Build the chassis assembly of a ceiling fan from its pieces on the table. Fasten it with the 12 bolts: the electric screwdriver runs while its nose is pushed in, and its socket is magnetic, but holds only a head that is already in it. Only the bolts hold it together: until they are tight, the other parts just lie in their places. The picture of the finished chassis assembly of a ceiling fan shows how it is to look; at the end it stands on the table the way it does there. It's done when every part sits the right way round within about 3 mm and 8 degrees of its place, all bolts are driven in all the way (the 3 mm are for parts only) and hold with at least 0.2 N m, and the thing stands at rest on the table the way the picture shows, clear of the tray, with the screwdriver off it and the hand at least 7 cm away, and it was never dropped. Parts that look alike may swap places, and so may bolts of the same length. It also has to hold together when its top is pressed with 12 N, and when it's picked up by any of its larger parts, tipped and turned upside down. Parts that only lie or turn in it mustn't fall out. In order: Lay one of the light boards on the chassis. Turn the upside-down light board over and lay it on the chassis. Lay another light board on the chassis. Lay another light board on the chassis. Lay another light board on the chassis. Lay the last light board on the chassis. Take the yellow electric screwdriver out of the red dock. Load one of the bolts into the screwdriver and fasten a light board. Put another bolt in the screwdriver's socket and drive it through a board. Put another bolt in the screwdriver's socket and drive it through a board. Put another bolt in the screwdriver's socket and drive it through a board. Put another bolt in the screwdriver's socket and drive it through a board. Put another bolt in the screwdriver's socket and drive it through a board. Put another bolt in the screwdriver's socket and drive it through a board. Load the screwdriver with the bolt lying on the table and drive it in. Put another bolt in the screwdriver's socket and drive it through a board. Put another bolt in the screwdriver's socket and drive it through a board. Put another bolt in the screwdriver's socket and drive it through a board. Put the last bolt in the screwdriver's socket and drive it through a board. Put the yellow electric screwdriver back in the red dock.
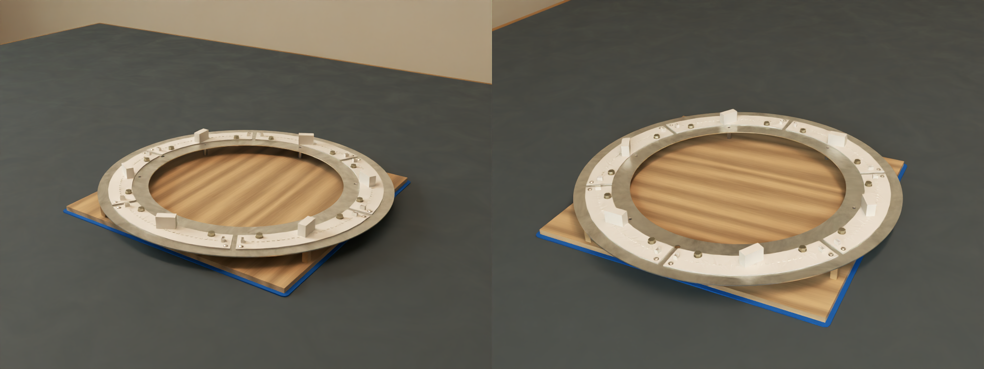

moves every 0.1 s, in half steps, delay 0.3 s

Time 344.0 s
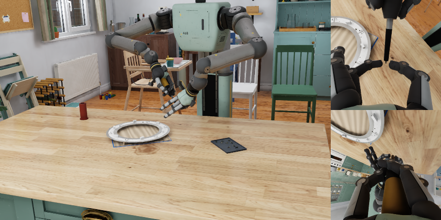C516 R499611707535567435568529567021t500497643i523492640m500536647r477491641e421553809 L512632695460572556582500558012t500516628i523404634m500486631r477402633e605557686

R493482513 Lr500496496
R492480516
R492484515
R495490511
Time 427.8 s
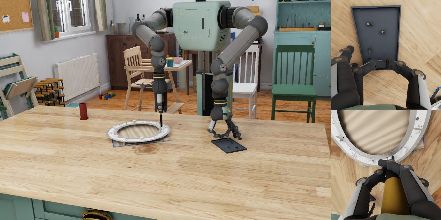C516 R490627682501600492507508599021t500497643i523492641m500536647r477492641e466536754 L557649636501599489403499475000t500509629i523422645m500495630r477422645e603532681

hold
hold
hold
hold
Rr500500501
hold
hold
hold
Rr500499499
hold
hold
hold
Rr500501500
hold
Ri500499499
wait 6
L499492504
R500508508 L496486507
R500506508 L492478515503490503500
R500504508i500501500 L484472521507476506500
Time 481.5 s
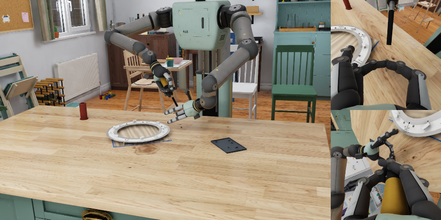C516 R503609708547563438464578551021t500498643i523492641m500537647r477491641e420548809 L514636692449548572581500558000t500509628i523423646m500495630r477422645e596559687

L493484511
L496488509
L496490509
Ri500499500 L498490508
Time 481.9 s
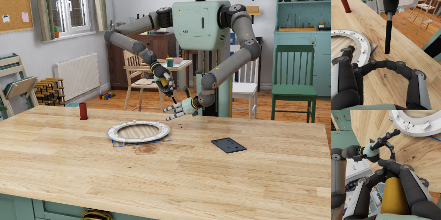C516 R503609708547563438464578551021t500498643i523492641m500537647r477491641e420548809 L512633695449547572581500558000t500509628i523423646m500495630r477422645e599559688

Rr500501500 L499492506
L499494506
L498496508
L498498508
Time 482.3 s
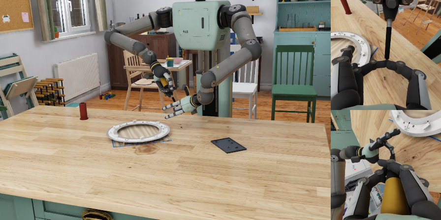C516 R503609708547563438464578551021t500498643i523492641m500537647r477491640e420548809 L512632696449547572581500558000t500509628i523423646m500495630r477422645e600559688

hold
R500498500500504498500 L499498506496500499500
R498498500506514491500 L499496506487500493500
R496498499513522483500 L501496504477500484500
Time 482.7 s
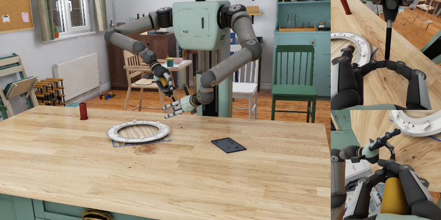C516 R503609708547563438464578551021t500498643i523492641m500537647r477491640e420548809 L511632696449547572581500558000t500509628i523423646m500495630r477422645e600560688

R496498499514526479500e502504500 L501494502474500481500
R496500499514528479500 L501494502474500481500
R494500499516530477500i500500499 L500494502477500484500
R494500499518534476500 L500494502484500490500
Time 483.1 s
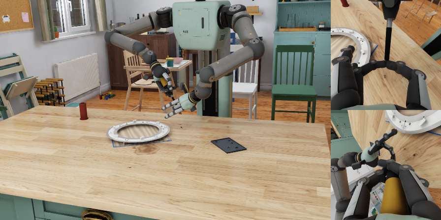C516 R502609708544563436483576563021t500499643i523492641m500537647r477491640e420549809 L512632696455563563581500558000t500509628i523423646m500495630r477422645e604558687

R494500499519536474500
R496502501519538472500
R494502500520540470500
R493502502522540469500 L502498500
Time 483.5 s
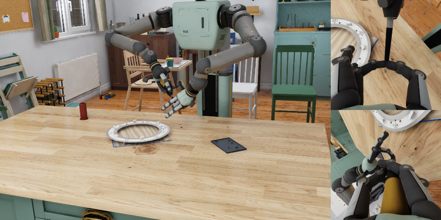C516 R501609707540564434514566573021t500499643i523492640m500537647r477491640e421551810 L512631696459572557581500558000t500509628i523423646m500495630r477422645e605555686

R493502502522540469500
R495502503522540470500
R495502505521538472500i500501501
R495502505518532476500
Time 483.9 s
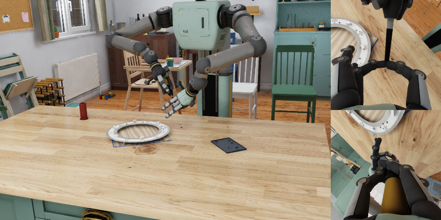C516 R499610707536566434550546573021t500498643i523492640m500537647r477491640e421554810 L512631696459572557581500558000t500509628i523423646m500495630r477422645e605555686

R497500503510520486500
hold
hold
hold
